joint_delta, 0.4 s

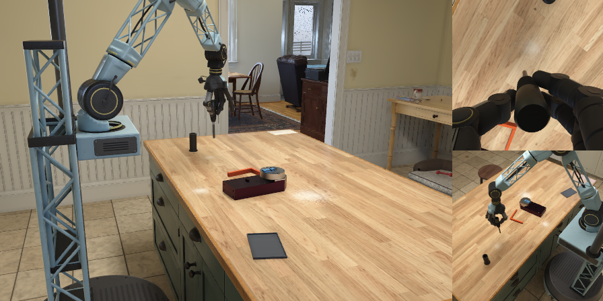R joints -9 32 32 104 -18 46 18, 602 370 1009, 1 7 -100, 86 51 4, 17, tips 0 -21 175, 30 14 178, 0 19 178, -30 95 176. Torso joints 506. Camera -14 -1526 1362, 32 91 -26, 94 -33 0

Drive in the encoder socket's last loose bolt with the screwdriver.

R571470480543526479475486t500519492i500486495m500485495r500501500
